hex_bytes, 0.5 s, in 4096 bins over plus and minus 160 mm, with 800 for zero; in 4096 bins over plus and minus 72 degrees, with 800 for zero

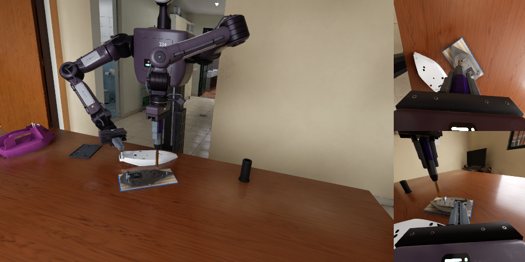R -290 393 861, 61 20 -76, -78 0 -62, 2. L -127 303 804, -1 100 0, -28 0 -96, 29. Base. Camera 493, 3 32 95, 100 -8 0

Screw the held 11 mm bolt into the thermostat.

7FE8077F8800800800FFF2B87E8540800800800FF9800800800
